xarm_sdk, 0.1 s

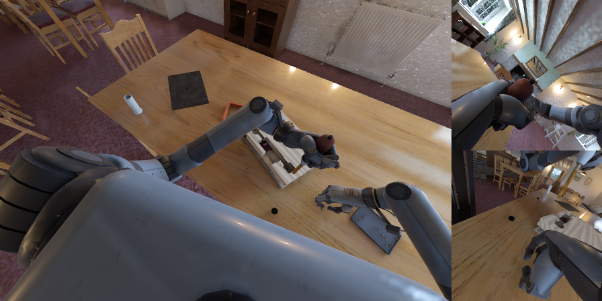R 323 -302 26, -23 2 -97, 20 98 -3, 3, tips 17 33 107, 25 60 109, 6 44 75, -13 40 67. L 305 -153 310, -91 -42 3, -42 91 -3, 0, tips 38 -57 105, 24 -36 71, 6 -35 70, -12 -31 66. Base. Head 21 62. Camera 110 23 648, 44 17 -88, 36 -93 0
right.set_servo_cartesian([323.5, -302.3, 25.6, -178.5, -13.3, 168.2])
right.set_gripper_position(25)
right.move_thumb(17.4, 32.5, 107.2)
right.move_index(25.1, 60.0, 108.9)
right.move_middle(5.6, 43.8, 74.8)
right.move_ring(-13.1, 39.8, 66.5)
left.set_servo_cartesian([305.0, -153.4, 310.1, -46.1, -87.4, 71.0])
left.set_gripper_position(0)
left.move_thumb(38.2, -57.5, 105.2)
left.move_index(24.0, -36.3, 70.9)
left.move_middle(5.6, -35.4, 70.4)
left.move_ring(-12.3, -31.3, 65.6)
base.move(0.0, 0.0, 0.0)
head.move(21.0, 62.2)

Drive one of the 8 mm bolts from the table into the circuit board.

right.set_servo_cartesian([323.7, -300.7, 8.5, -178.5, -13.3, 175.2])
right.move_thumb(17.4, 32.6, 107.2)
right.move_index(25.0, 60.0, 108.9)
right.move_middle(5.6, 44.0, 74.1)
right.move_ring(-13.3, 40.6, 66.2)
left.set_servo_cartesian([305.2, -153.4, 310.4, -52.1, -87.6, 77.1])
left.move_thumb(37.0, -62.3, 103.0)
left.move_index(25.0, -44.3, 57.0)
left.move_middle(5.6, -43.4, 56.6)
left.move_ring(-13.3, -41.0, 54.4)
